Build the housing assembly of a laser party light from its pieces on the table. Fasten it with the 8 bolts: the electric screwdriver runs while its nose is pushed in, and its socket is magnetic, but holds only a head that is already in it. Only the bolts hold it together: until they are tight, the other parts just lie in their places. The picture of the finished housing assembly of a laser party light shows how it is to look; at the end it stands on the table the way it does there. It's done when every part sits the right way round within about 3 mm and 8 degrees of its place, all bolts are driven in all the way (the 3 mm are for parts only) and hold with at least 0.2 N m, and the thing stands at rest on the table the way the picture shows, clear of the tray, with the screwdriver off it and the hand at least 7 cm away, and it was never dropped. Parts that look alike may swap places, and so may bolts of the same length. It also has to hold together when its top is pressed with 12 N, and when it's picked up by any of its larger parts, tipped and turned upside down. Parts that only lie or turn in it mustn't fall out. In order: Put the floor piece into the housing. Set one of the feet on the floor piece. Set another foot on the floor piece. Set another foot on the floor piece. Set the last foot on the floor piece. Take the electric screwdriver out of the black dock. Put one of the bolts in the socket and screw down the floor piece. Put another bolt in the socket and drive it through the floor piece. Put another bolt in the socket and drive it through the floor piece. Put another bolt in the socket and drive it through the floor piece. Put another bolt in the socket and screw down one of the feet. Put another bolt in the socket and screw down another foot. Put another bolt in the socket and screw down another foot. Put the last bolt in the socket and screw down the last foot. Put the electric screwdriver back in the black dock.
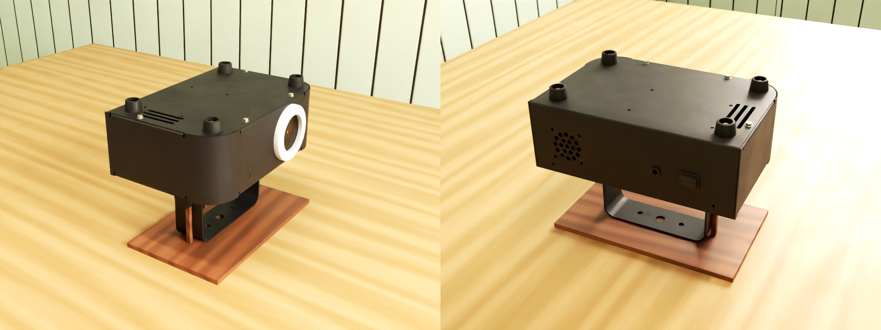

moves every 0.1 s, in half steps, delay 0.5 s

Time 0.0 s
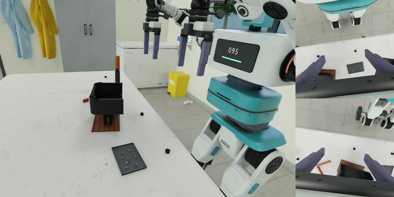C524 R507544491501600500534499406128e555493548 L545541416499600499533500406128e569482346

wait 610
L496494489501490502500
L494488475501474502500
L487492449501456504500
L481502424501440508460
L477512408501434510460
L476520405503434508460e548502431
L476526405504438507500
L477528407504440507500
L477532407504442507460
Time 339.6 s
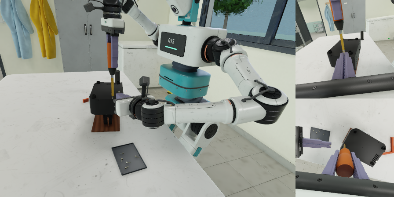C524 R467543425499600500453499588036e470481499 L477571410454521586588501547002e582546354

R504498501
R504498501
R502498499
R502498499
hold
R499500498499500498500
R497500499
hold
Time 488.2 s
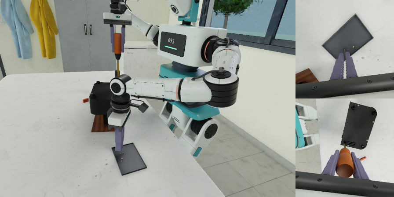C524 R464538475500600499402500478036e457488548 L480616385494600500485500401007e552538358

R502500499500560500500 L497510499
R502498499498568501500 L497508499
R501500502500564500500 L500506500500500500493
R500500500500526500500
R500500500500482500500
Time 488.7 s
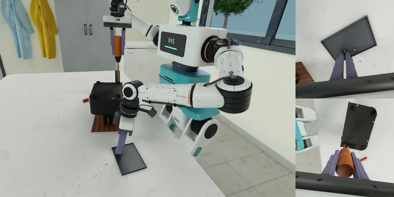C524 R465542473500600500401500483036e457488547 L479620384479598498508499400007e560541355

R500498500500448500500e495508497
R498498501500430500500
R499498498500438500500
R500498500500456500500
R500498500500476500500
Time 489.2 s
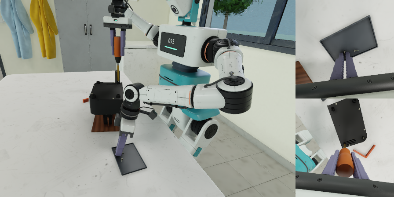C524 R465542474500600500405500531036e458485548 L479621384478597497510499401007e560541355

hold
hold
hold
hold
hold
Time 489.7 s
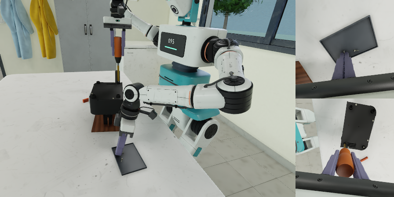C524 R465542474500600499402500481036e456489547 L479621384478597497510499401002e560541355

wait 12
L502502499
R499500498 L504500499
L505500496
R500502500
R501502502 L502500499500500500515
R501504502 L500500500500500500507
R502502499
R502502499 L500500500499500498500
